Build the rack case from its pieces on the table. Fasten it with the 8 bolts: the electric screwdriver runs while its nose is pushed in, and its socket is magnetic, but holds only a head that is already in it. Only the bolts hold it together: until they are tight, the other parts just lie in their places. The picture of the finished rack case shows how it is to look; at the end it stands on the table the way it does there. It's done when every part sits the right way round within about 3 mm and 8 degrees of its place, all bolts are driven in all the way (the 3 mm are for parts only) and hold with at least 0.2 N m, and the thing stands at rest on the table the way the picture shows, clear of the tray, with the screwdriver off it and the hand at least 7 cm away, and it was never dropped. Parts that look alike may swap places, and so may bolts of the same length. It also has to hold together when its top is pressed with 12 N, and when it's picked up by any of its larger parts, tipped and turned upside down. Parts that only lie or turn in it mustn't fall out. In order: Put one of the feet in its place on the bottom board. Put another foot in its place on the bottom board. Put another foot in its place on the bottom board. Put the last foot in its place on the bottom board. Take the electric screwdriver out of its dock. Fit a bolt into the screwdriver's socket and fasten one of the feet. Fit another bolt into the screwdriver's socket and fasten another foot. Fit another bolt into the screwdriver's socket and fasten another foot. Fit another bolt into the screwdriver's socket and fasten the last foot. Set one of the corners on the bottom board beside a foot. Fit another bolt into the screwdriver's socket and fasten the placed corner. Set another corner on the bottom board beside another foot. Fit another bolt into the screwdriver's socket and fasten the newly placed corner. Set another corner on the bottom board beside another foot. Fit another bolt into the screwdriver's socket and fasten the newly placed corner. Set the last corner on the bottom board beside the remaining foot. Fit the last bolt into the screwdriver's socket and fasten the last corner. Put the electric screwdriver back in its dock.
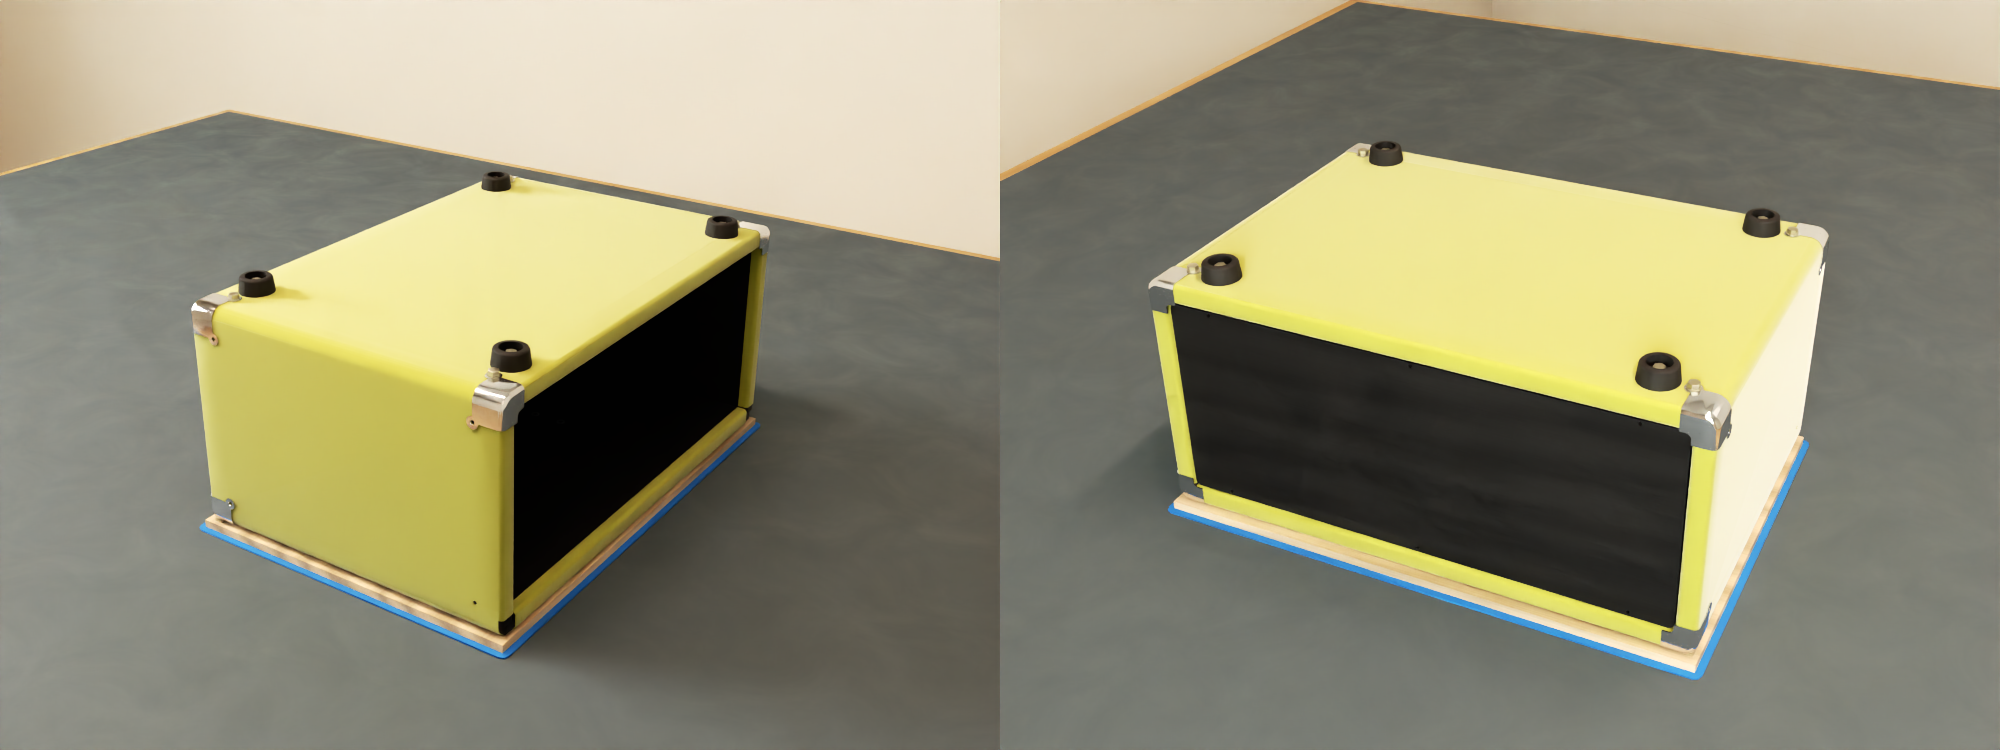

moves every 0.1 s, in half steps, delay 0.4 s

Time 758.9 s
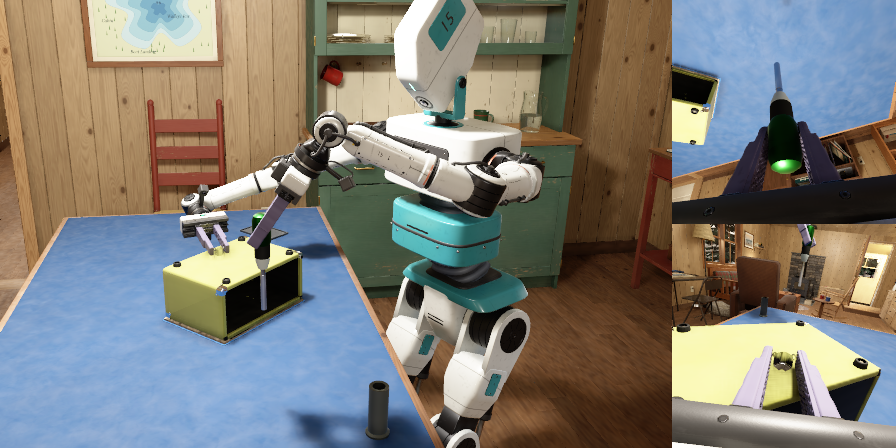C520 R424675676540514409408500460046e467637740 L457628565446584506490501401038e566597557

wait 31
R500498500
R502492499
R503484501501500502500
R501474502501500506500e508496534
R500468500502498514495
R502470499503494527500e508490534
R502474499502490540500
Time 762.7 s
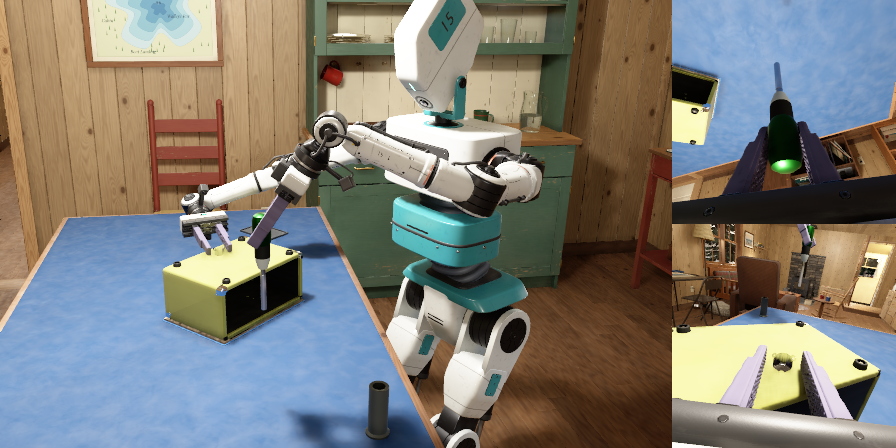C520 R425674676540515409408500460046e467636743 L457628565446584506490501401038e566597557

R500484500505486552505
R499492498506480559500
R499498498507476560500
R501500497507474560500
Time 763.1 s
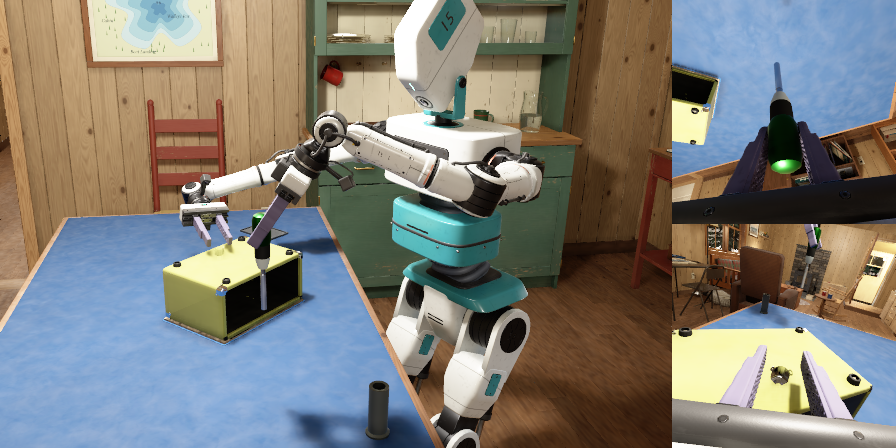C520 R425667676540522411411486457046e469634750 L457628565446584506490501401038e567597557

R502502499508470560500
R502502499509468557500
R500504500509466555500
R500504500510462554500
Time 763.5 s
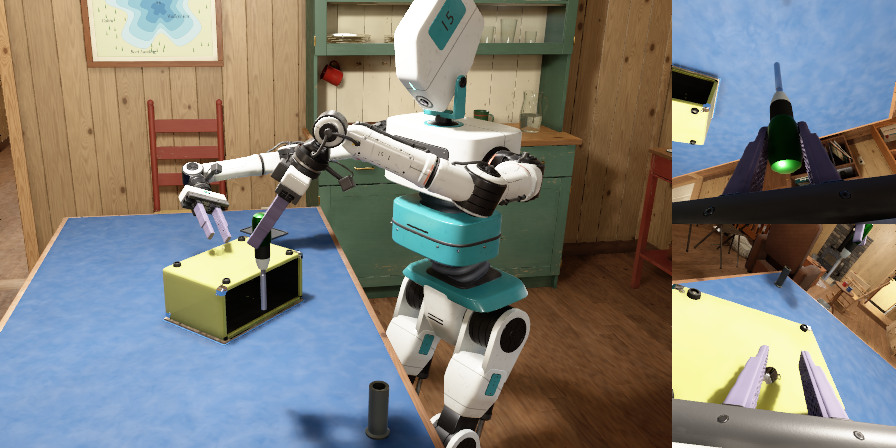C520 R424666676538544419433453443041e469629755 L457628565446584506490501401038e567597557

R502504499513458551500
R502504499514456548500
R502504499514454546500
R500504500515452544500
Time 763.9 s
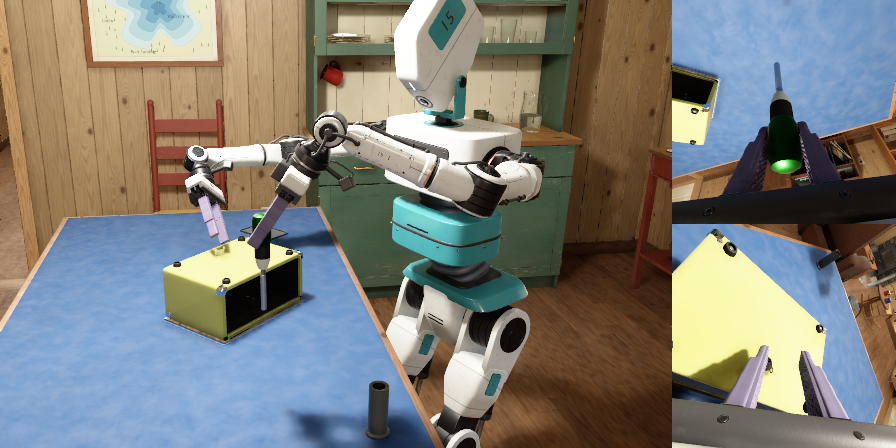C520 R424666675533565432475436427041e469625755 L457628565446584506490501401038e567597557

R500506500517450539500
R500506500518448536500e486480478
R500504500520446535500
R501502502521446532500
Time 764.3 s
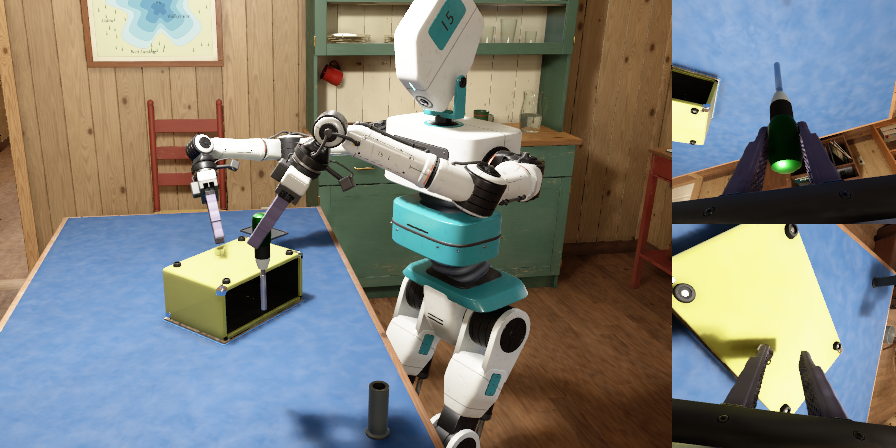C520 R423666675526582450525444421041e467623753 L457628565446584506490501401038e567597557

R502502499523444527500
R500502500524444525500
R500504500527442521500
R500502500528442519500e490482461
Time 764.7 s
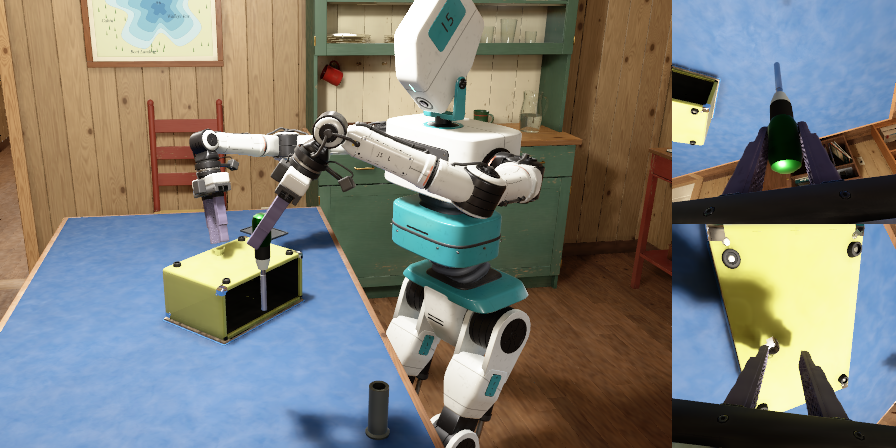C520 R423667674517594472568468434041e464619747 L457628565446584506490501401038e566597557

R500500500528442514500
R500498500529442511500
R500500500530442509500
R501498497531444506500e492478457
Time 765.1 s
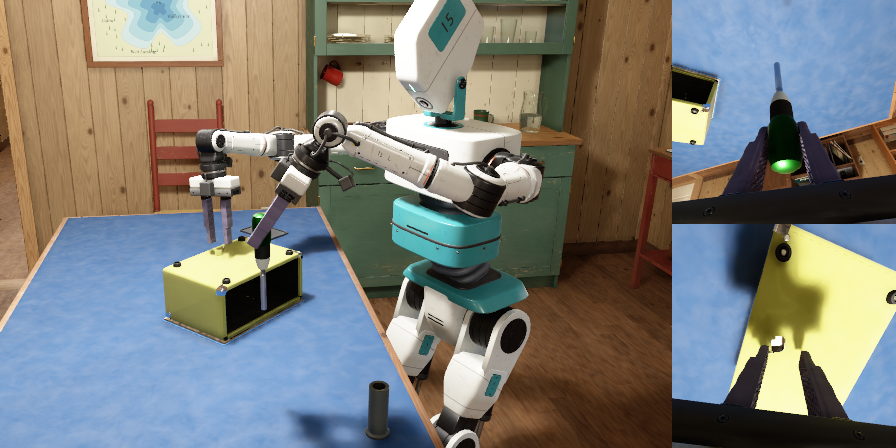C520 R424667673507600496594492467041e462616739 L457628565446584506490501401038e566597557

R502496499529450503500e493464459
R500496500527458501500e498460466
R500496500518470501500 Le502494499
R502500499511482500500e500484485
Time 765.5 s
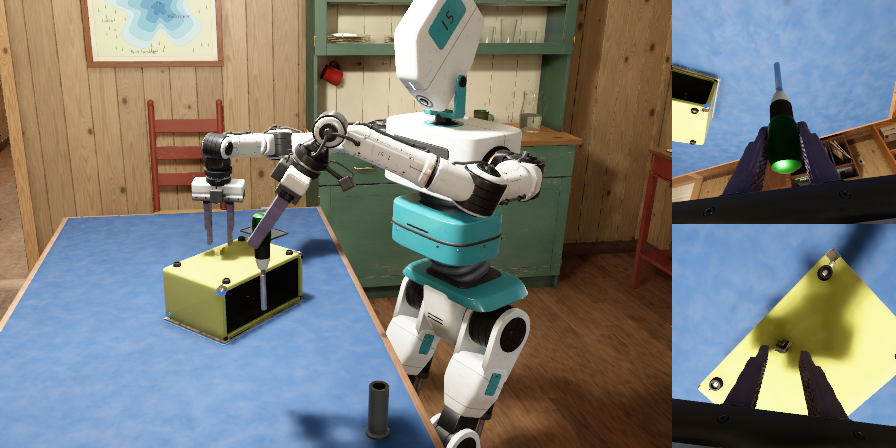C520 R424668672496598519599502511041e460613729 L457628565446584506490501401038e566598557

Le498506501
hold
R501502502500500500500
hold
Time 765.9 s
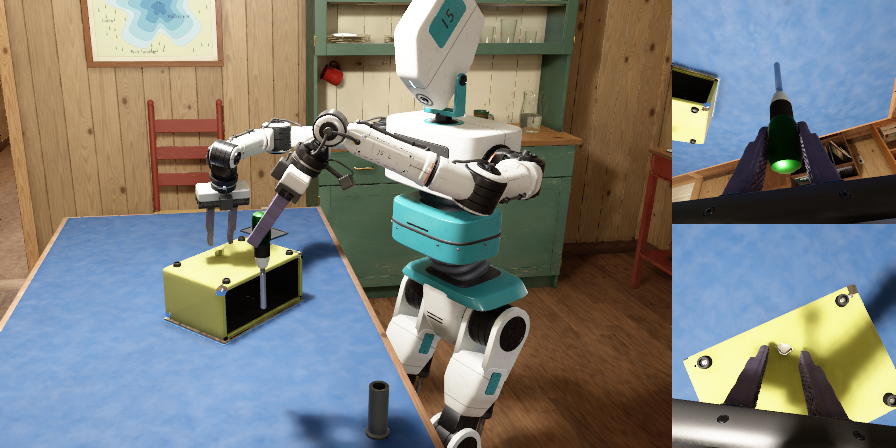C520 R425667672487593533592499539041e460607724 L458628565446584506490501401038e567597557

hold
hold
hold
hold
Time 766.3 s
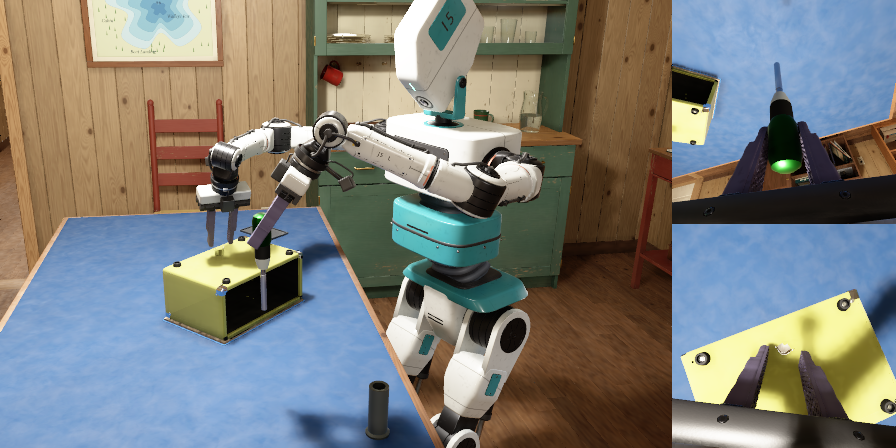C520 R425667671486593534591498541041e459607723 L457628565446584506490501401038e566597557

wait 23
R500504500500502500500
R499508503500504500500
R497514503500508500500
R496516506500510500500e501500497
R496518506500508500500
R496516506500506500500
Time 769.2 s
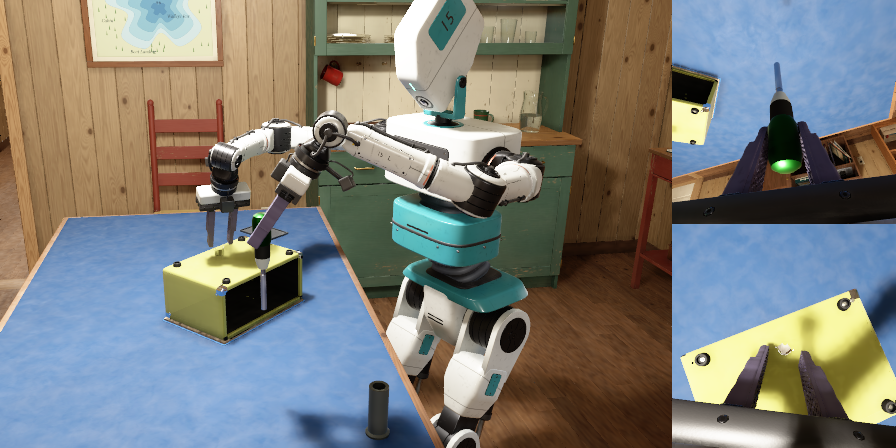C520 R425668672487593534592498539041e459608723 L457628565446584506490501401038e566597557

R496516506500504500500
R497512503500502500500
R499508503
R499506503
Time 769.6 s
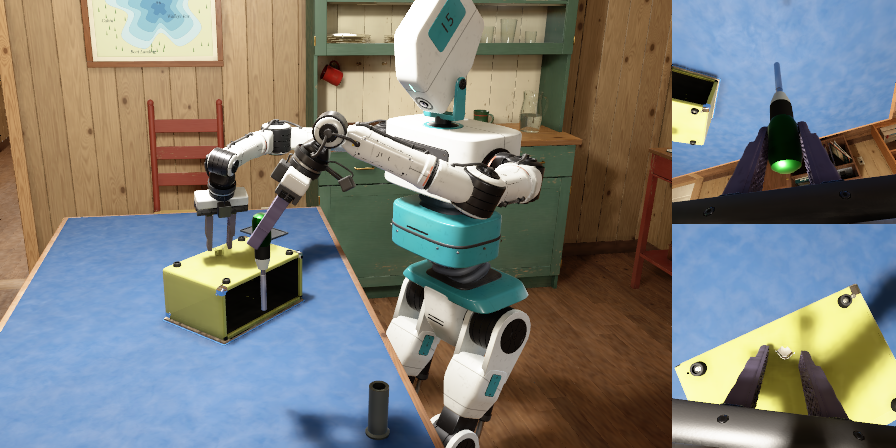C520 R423672673489593535594498533041e459608723 L457628565446584506490501401038e566598557

hold
hold
R500500500500500500495
hold
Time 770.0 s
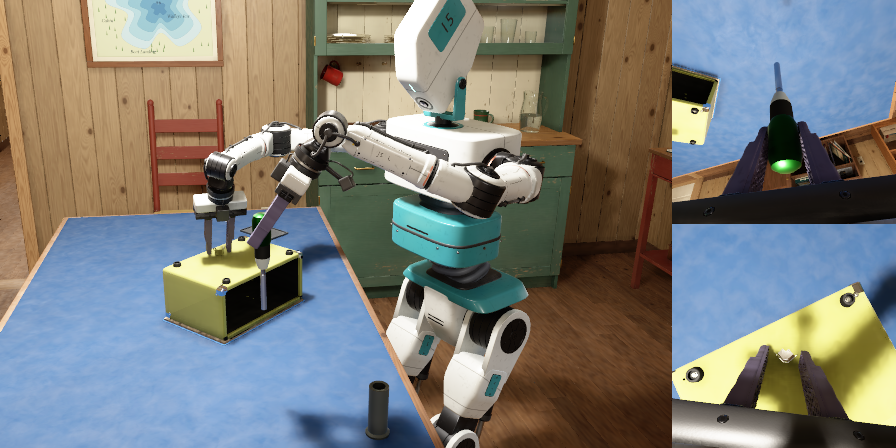C520 R423674673490593535595498532041e459609723 L457628565446584506490501401038e566598557

hold
R503500501500500500495
hold
R500500500500500500495
hold
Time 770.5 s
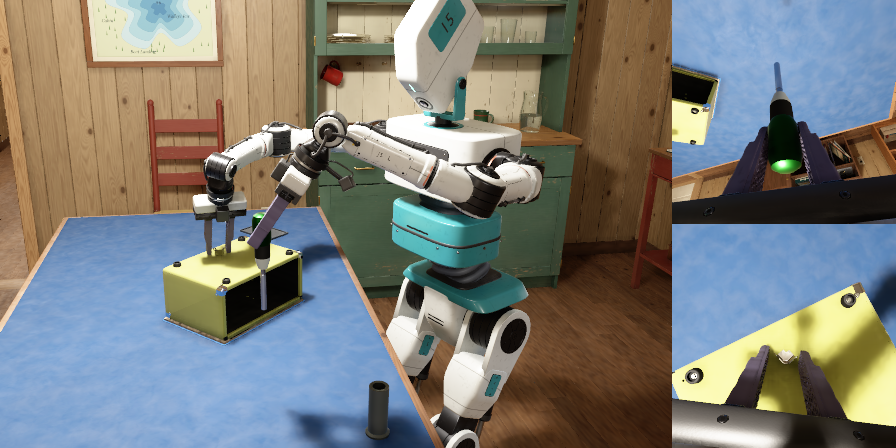C520 R423674673490593535595498532036e459609723 L457628565446584506490501401038e566598557

R500500500500500500495
hold
hold
hold
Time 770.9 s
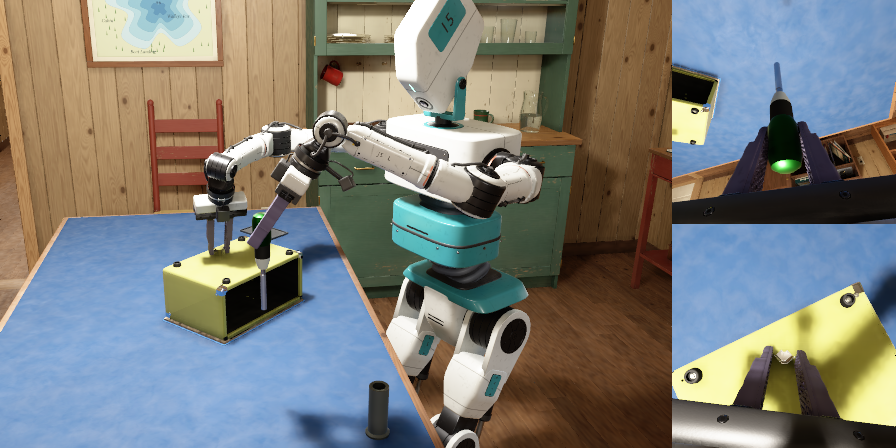C520 R423674674490593535595498532030e459610723 L457628565446584506490501401038e566598557

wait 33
R500498500
R500494500
R500486500
R502478499498502501500
R506476493492504501500
R510476483481504502500
R516480471466508502500
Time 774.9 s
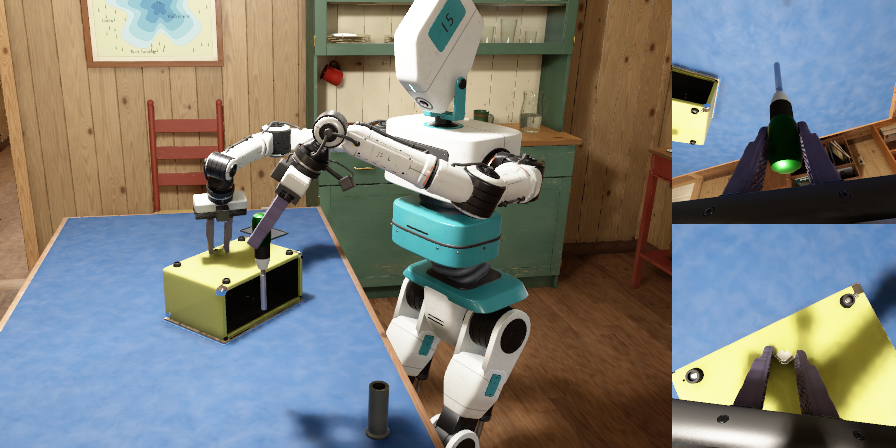C520 R423673674490593535595498532030e459609723 L457628565446584506490501401038e566598557

R523486462452512501500
R526492454444516500500
R528496449438516498500
R528496449435516496500e527520593
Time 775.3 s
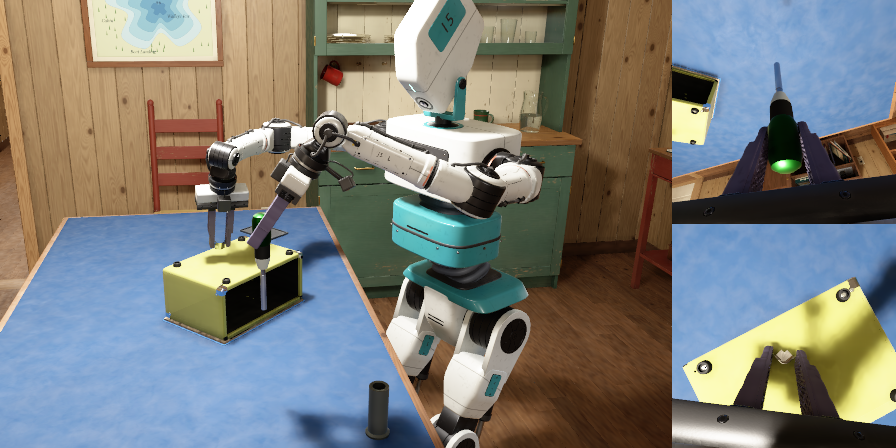C520 R425667670490597522596504528030e460608729 L457628565446584506490501401038e566598557

R527494451433516492500 Le502496499
R526496454432514490500
R522498456434514489500
R521504463438512488500
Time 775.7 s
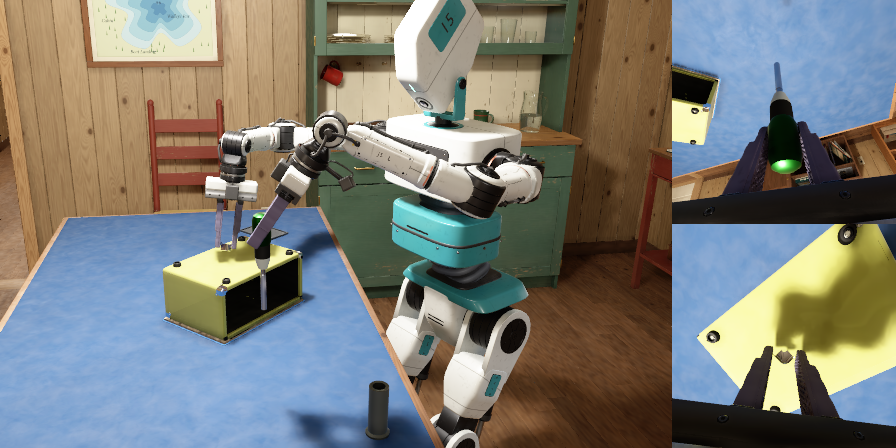C520 R431666660490597479598513512030e464612748 L457628565446584506490501401038e566598557

R515510469444508487500
R509520481456506489500
R504528489471506493500
R500530496485504496500
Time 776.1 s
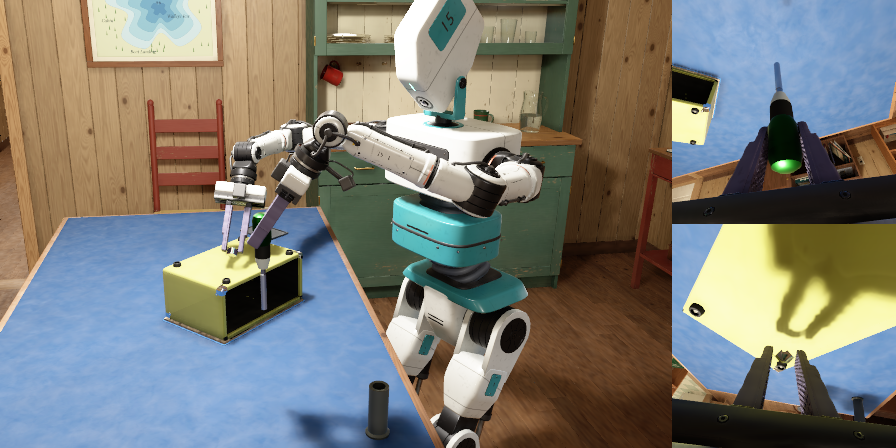C520 R436665652493577437600507497030e472617765 L457628565446584506490501401038e566597557

R500526500
R500518500
R502510499
R502506499
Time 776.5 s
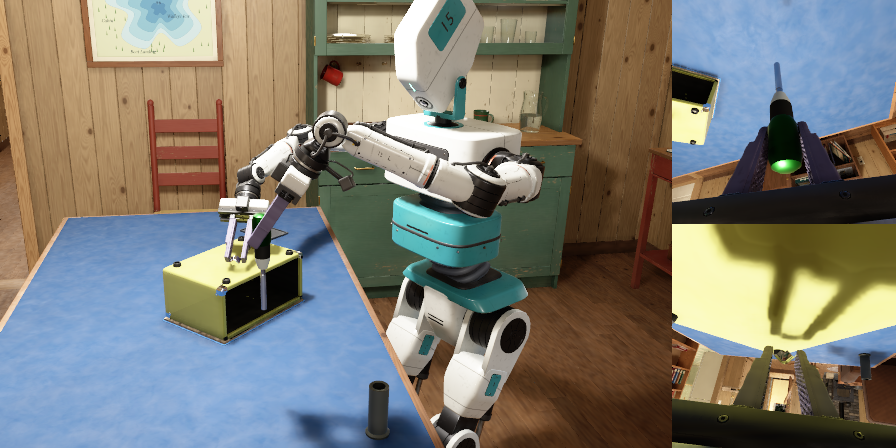C520 R437670649494560420600499492030e476620769 L457628565446584506490501401038e566597557

R502502499498500501516
hold
R501500502
hold
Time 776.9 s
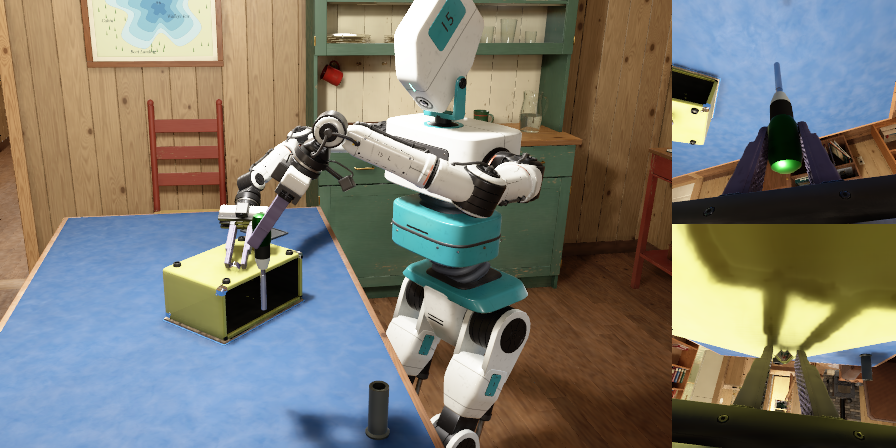C520 R437673649494560420600499492030e476621769 L457628565446584506490501401038e566597557

hold
R500500500
hold
hold
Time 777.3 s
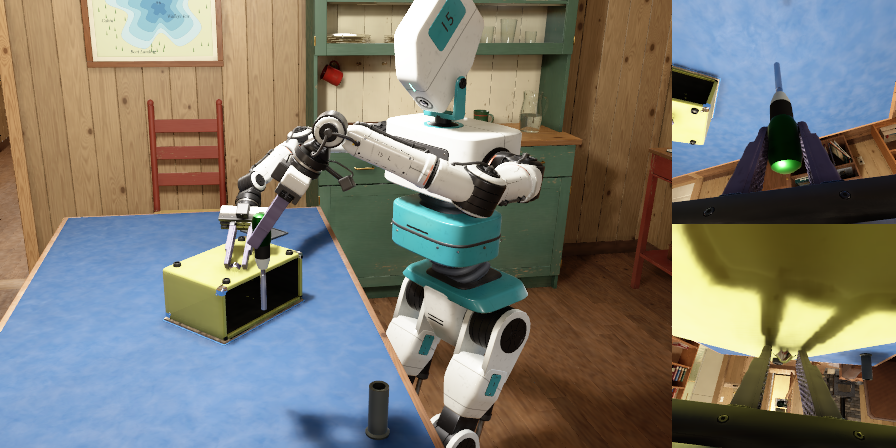C520 R437673649494559420600499492044e477621769 L457628565446584506490501401038e566597557

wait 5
R500498500
R500492500
R500484500
R500472500
R500462500
R501454502
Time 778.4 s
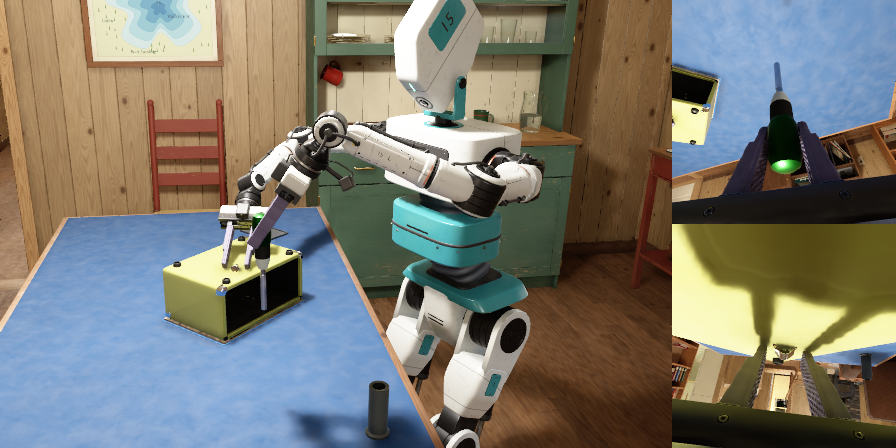C520 R437672649494559420600499492046e477621769 L457628565446584506490501401038e566597557

R501454502
R501464502
R500476500
R499486498
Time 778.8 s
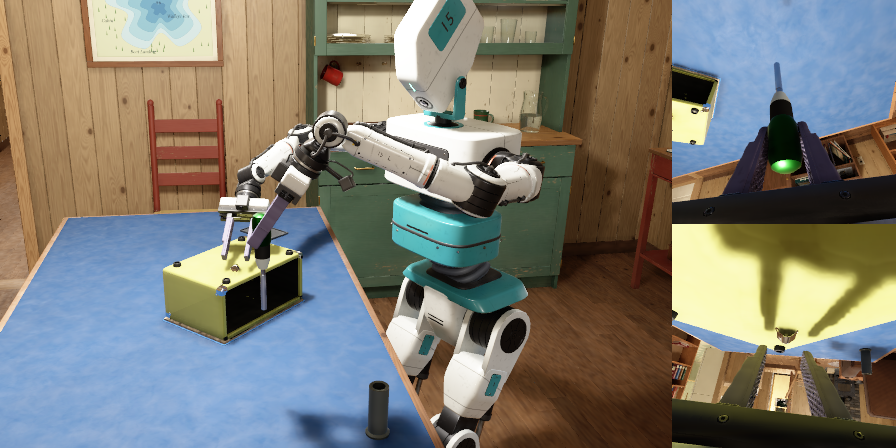C520 R437665649494559420600499492046e477619770 L457628565446584506490501401038e566597557

hold
hold
hold
hold
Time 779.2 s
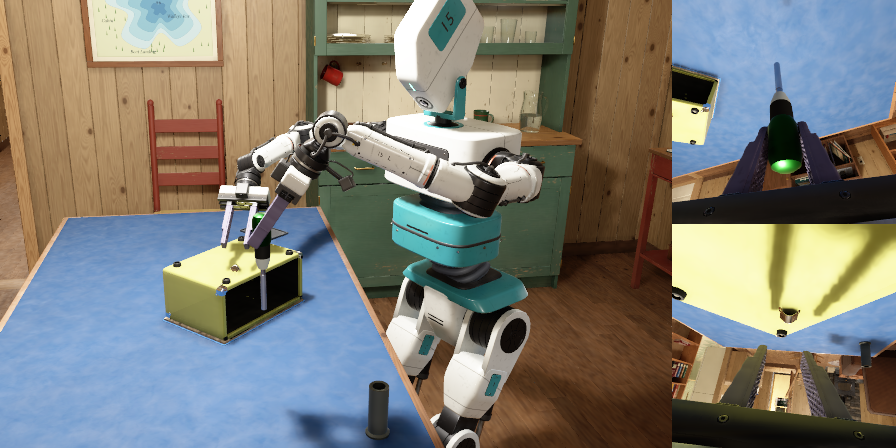C520 R437659649494559420600499492046e477618771 L457628565446584506490501401038e566597557

B500500501
R502500495500498500500 L505498496 B500500507
R505500482500496500500 L515498485500496500500 B500500518
R509500466500494500500 L530498469500492500500 B500500531
R512498453500492500500 L542498462500492500500 B500500543
R518498451500490500500 L546498460500492500500 B500500552
R518500457500490500500 L545500468500490500500 B500500560
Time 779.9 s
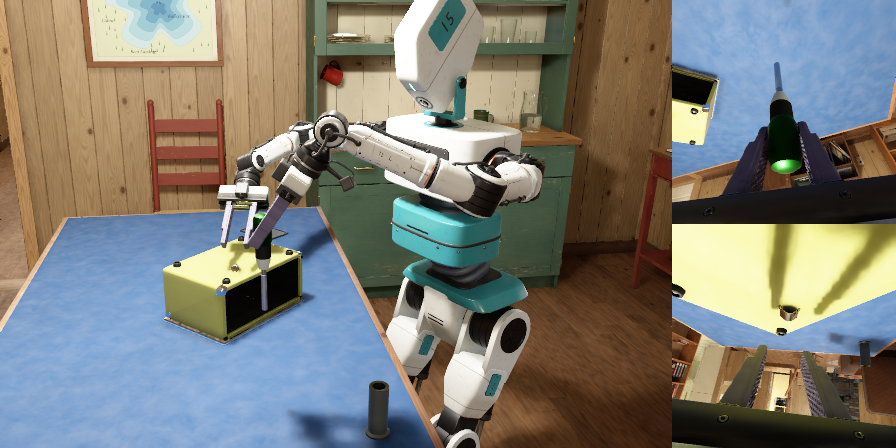C520 R438659646496559420600499495046e474618767 L460628562446584505492501400038e571597556

R516498462501492502500 L541500474500492500500 B500500567
R517498469501494502500e488500468 L537498480502494499500 B500500572
R516500476500496500500 L531498486502494499500e525496498 B500500575
R511500484500496500500 L521496493 B500500576
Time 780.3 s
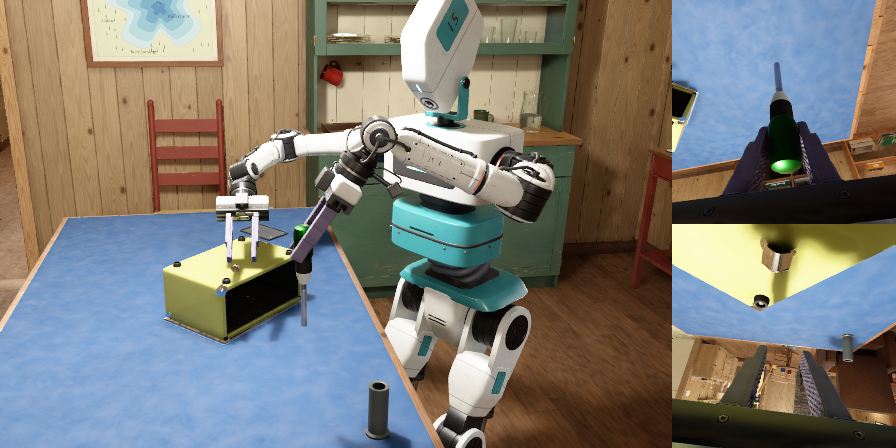C520 R448659617513559421599498515046e458622740 L487628539446584494513500401038e599599553

R507498495 L510496498 B500500574
R501498502 L501498502 B500500570
R492498508500502500500 L490498502 B500500565
R486500513500504500500 L478498505500502500500 B500500558
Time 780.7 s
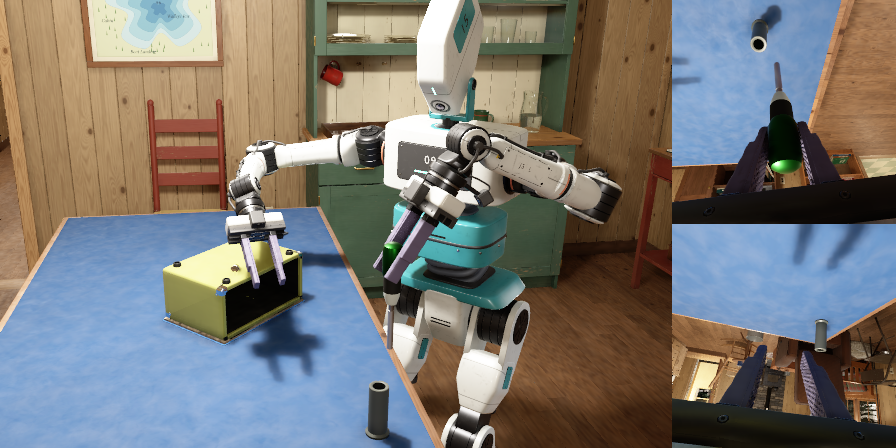C520 R470659583534560427591499541046e447622704 L529628519450584480539501408038e633599561

R479500518500506500500 L467498505499506498500 B500500549
R470500522500508500500 L459498505499508498500 B500500538
R463500525499508498500 L451498504500508500500 B500500527
R458500529499510498500 L443498505498508501500 B500500515
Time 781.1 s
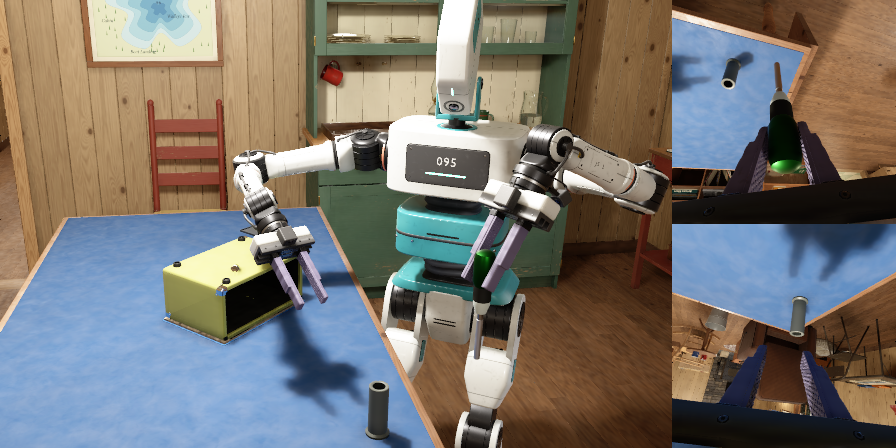C520 R492659562548560436580499560046e445621678 L563628511455584470557501418038e655599573

R457500532500510500500 L440498507498510501500
R463500529500508500500 L446498506500508500500
R472500521500506500500 L462498503500506500500
R487500510 L481498502
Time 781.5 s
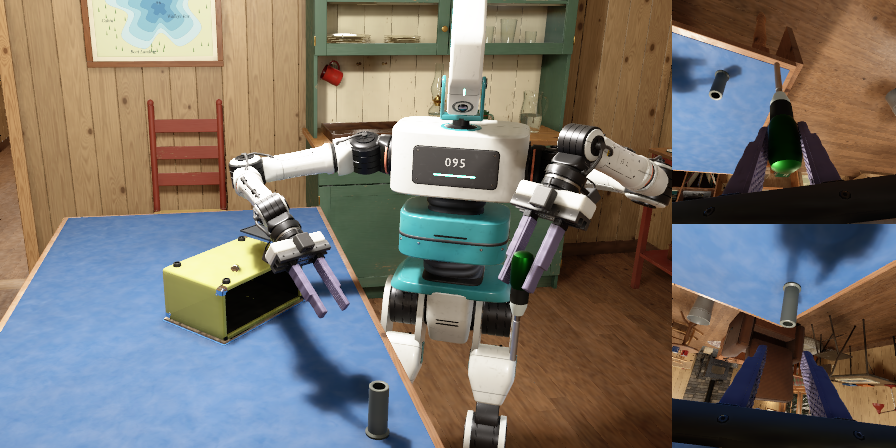C520 R498659558551560438577498563046e444620674 L571628511457584468561501421038e656598577

R497500503
R499500503500502500500 L498498501
hold
hold
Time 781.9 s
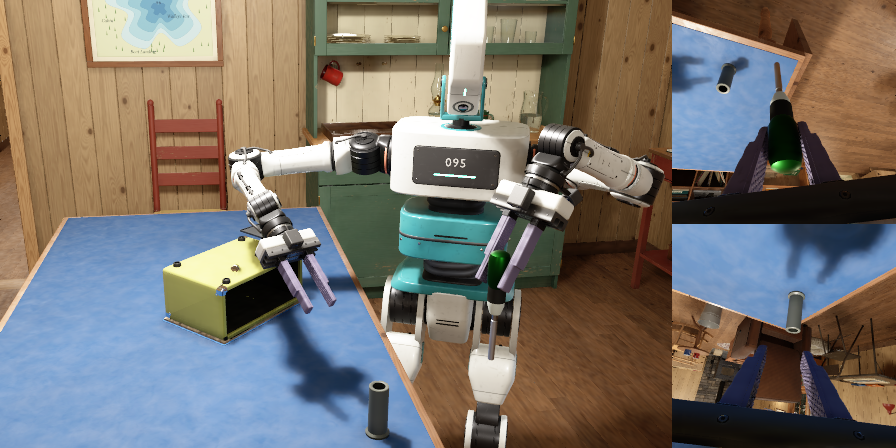C520 R491659563548560436581499559046e443618681 L562628512456584470557501418038e649598576

hold
hold
hold
hold
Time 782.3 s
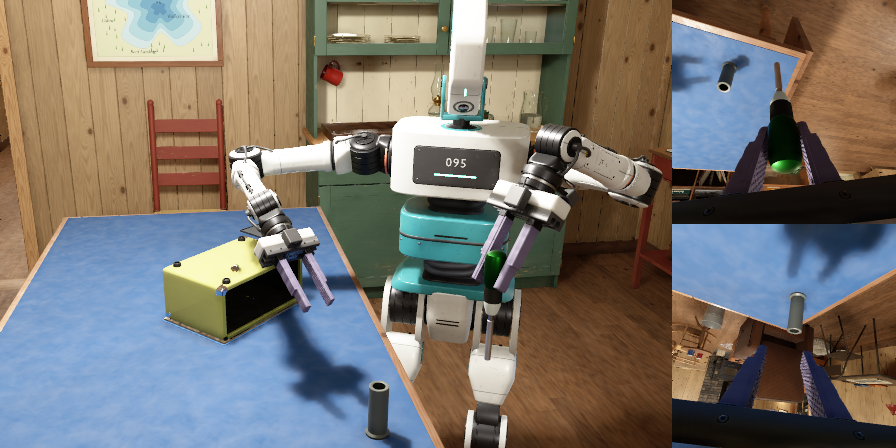C520 R491659563547560435581499558046e443617682 L561628512455584470557501418038e649598576

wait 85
R497500503500498500495
R491500515502496504500
R482500529501492506500
R470500548502486510500
R458502564504480514500
R448500577505474515495
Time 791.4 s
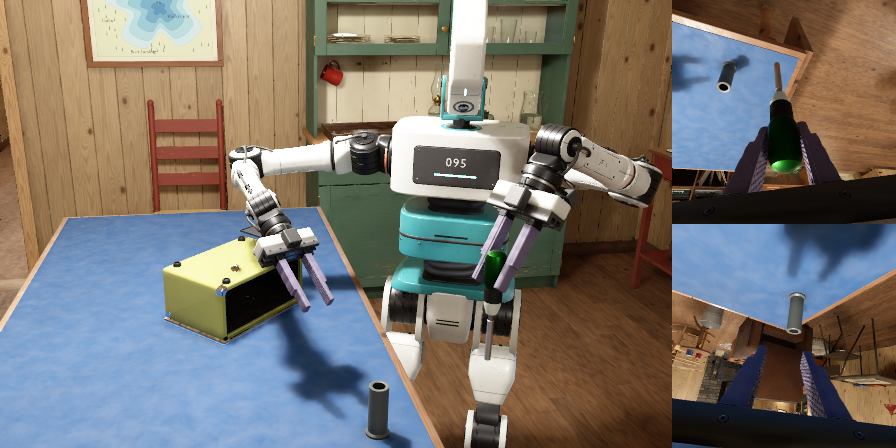C520 R490659565547561436581499559046e443617683 L561628512455584470557501418038e649598576

R446500587505472515500
R446498591505470515495
R446498591505470515500
R445498589505468515495
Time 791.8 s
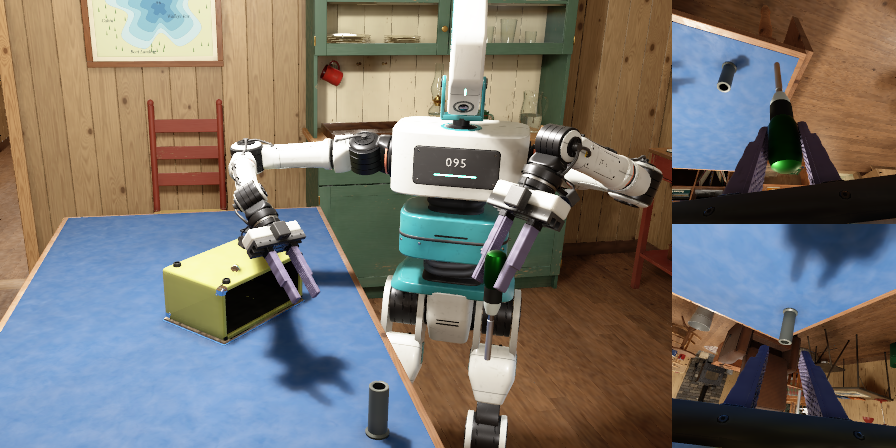C520 R481659578550567444571505570036e443613692 L561628512455584470557501418038e649598576

R444498587504468514500
R445500589506468513500
R443502590506468513500
R443504590505468511500
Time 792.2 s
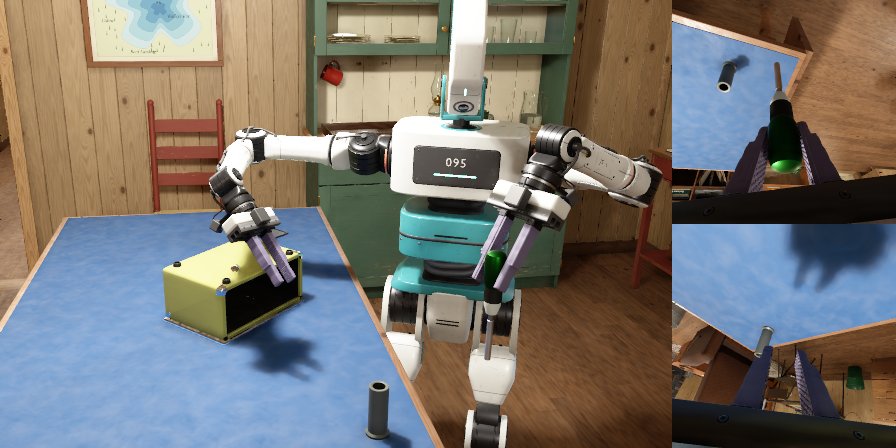C520 R470659597552574458553511584026e445608702 L561628512455584470557501418038e649598576

R443508590504468509500
R442512588504466509503
R442516588504468509500
R444522587505472507500
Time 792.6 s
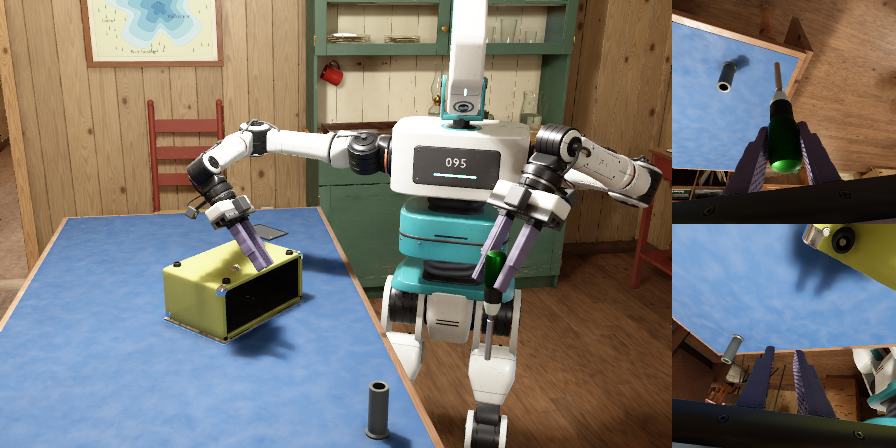C520 R458658617554580472530513595026e447605708 L561628512455584470557501418038e649598576

R447526584504476505500
R451524573502482506496
R459520557502488504500
R474514540
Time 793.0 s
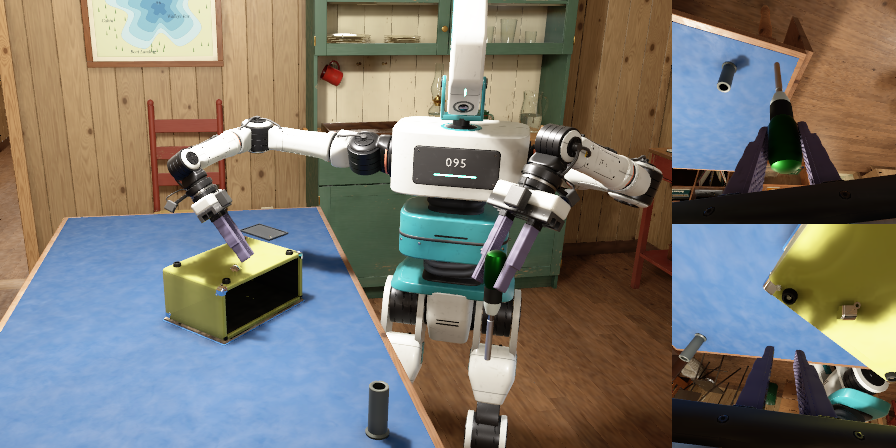C520 R445662636554583487506512599029e447603710 L561628512455584470557501418038e649598576

R485510522503498501500e501506502
R493504509
hold
hold
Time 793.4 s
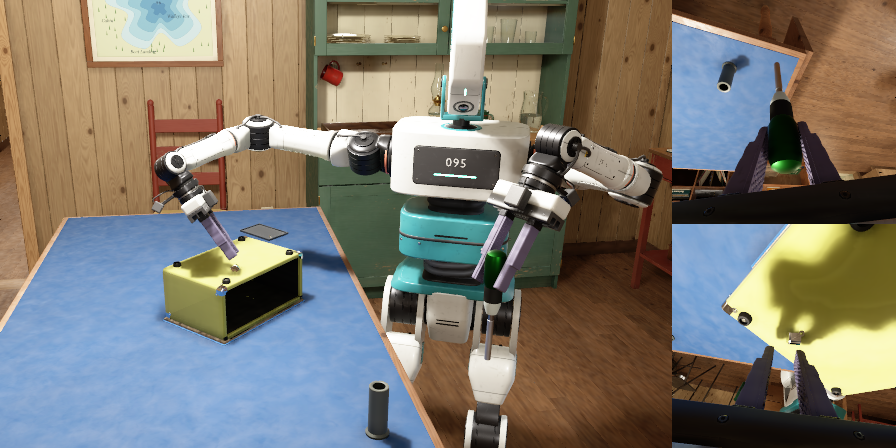C520 R437666648554584492497511599025e448602712 L561628512455584470557501418038e649598576

hold
hold
hold
hold
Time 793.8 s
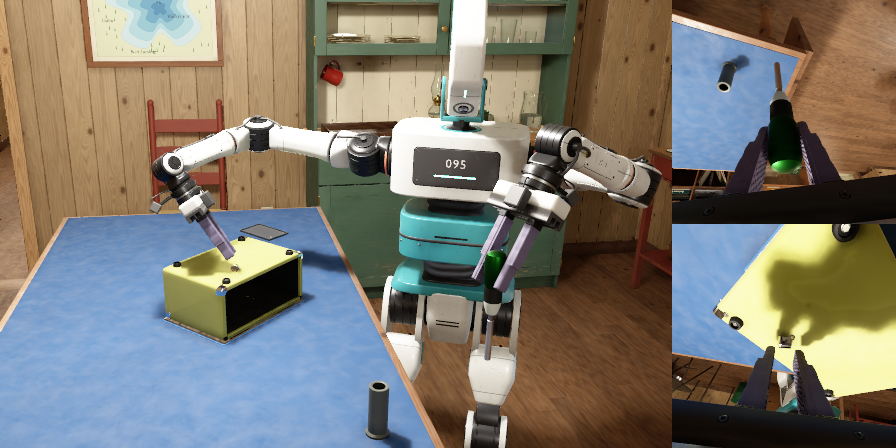C520 R436666650553584493496510599025e448603712 L561628512455584470557501418038e649598576

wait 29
R501502502
R503504501
R504508500500498500500
R508512499
R510514498500498500500
R509516500500498500500
R509516500
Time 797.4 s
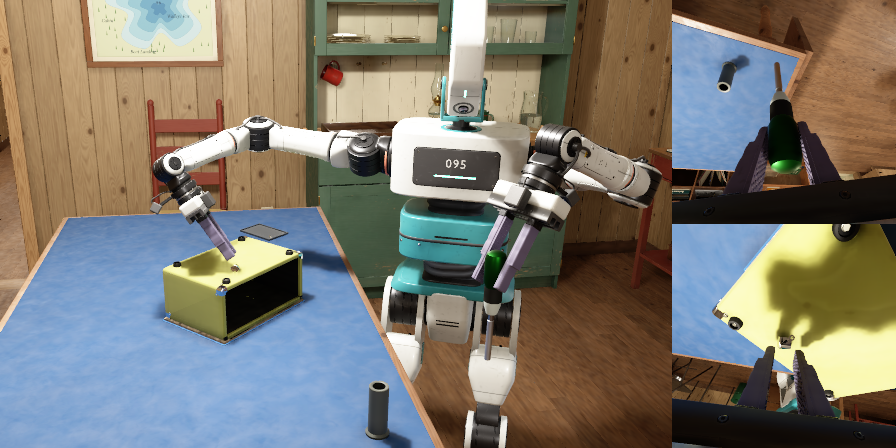C520 R436667650553584493496510599025e448603712 L561628512455584470557501418038e649598576

R508512499
R506508498
hold
R503502501
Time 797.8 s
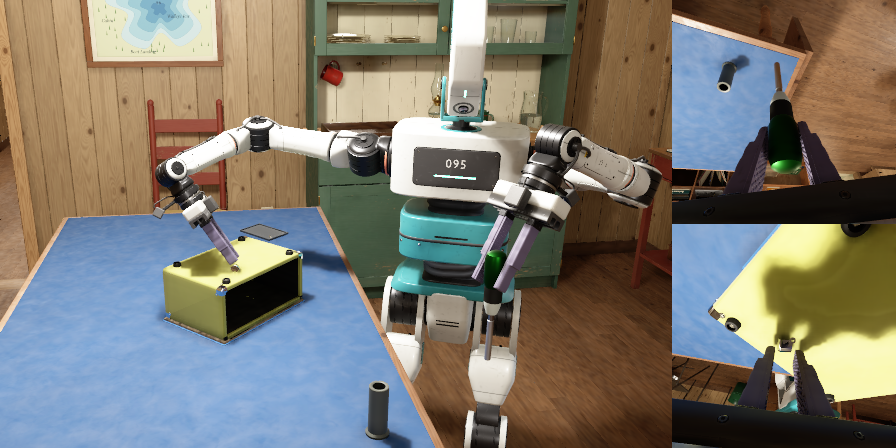C520 R438670649553584495494510599025e448603712 L561628512455584470557501418038e649598576

hold
hold
hold
hold
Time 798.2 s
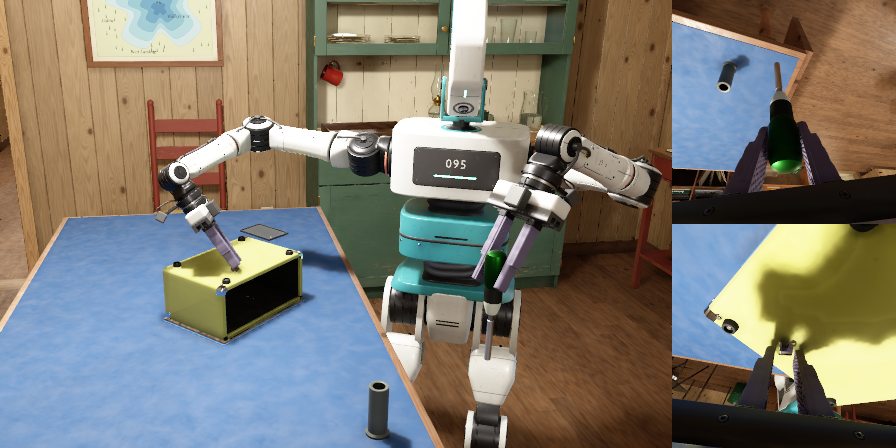C520 R439672649553584494494510599025e448603712 L561628512455584470557501418038e649598576

hold
R500500500498498501493
hold
R498500501500500500500
R498500501500500500504
R500500500500500500493
hold
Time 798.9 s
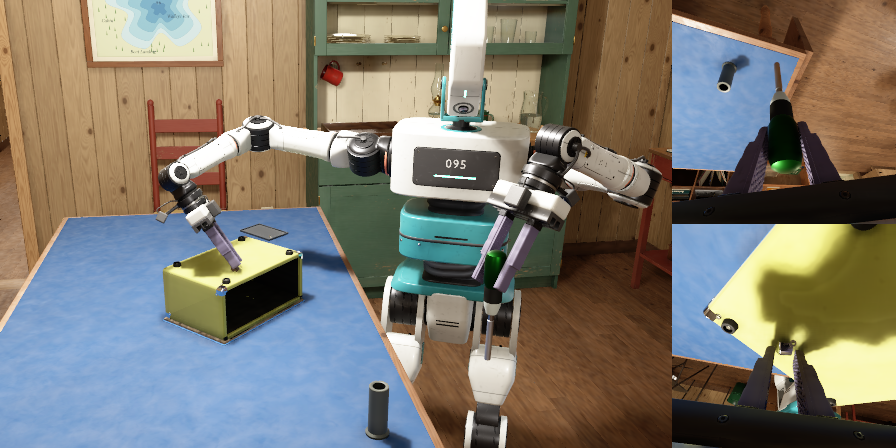C520 R440672649553585494494511599025e448603712 L561628512455584470557501418038e649598576

hold
hold
hold
hold
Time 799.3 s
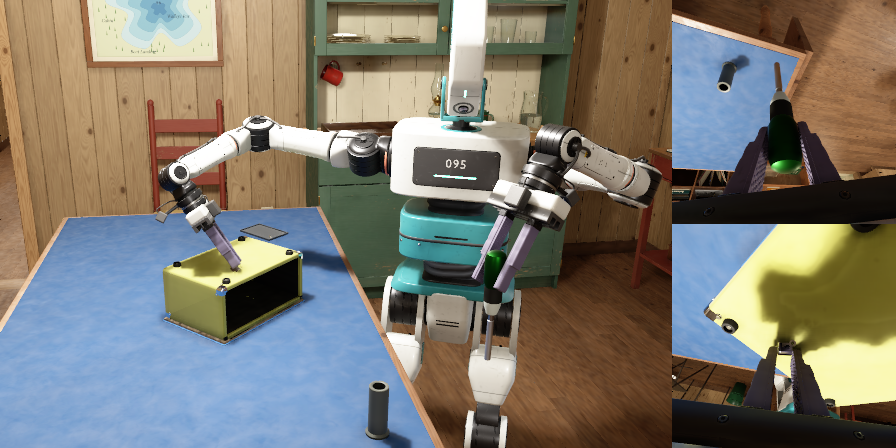C520 R439672649553585494494511599019e448603712 L561628512455584470557501418038e649598576

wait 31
R500498500
R500496500
R501494502
R501492502
hold
hold
hold
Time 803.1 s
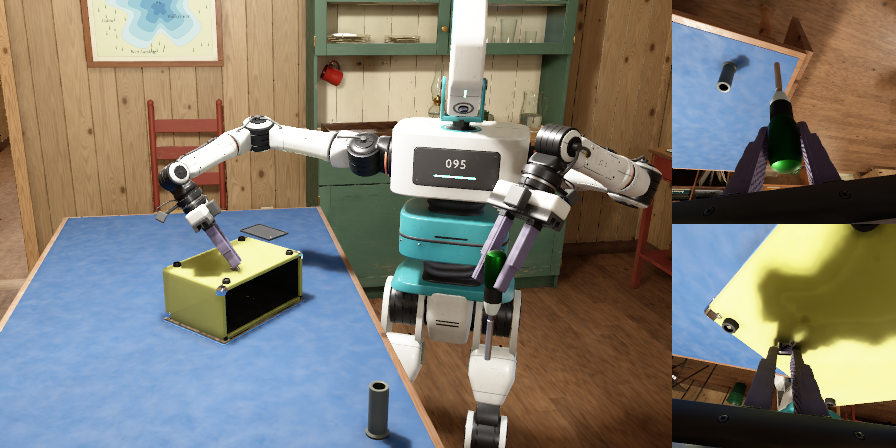C520 R439672649553585494494511599018e448603712 L561628512455584470557501418038e649598576

hold
hold
hold
hold
hold
